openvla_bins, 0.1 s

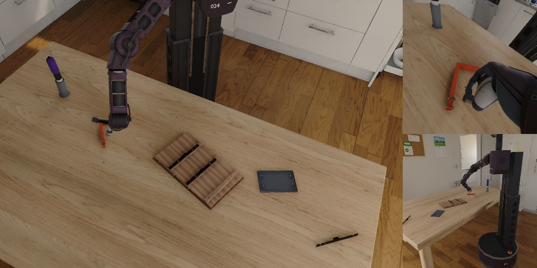R -376 -7 1449, -42 65 64, 3 -69 72, 0, tips 15 34 90, 16 44 92, 5 38 53, -9 36 47, -19 35 43. Base. Camera 1208, 6 -62 -79

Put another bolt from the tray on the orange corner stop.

125 128 128 127 121 121 0 128 128 128 128 128 128 128 128 128 128 128 128 128 128 128 128 128 128
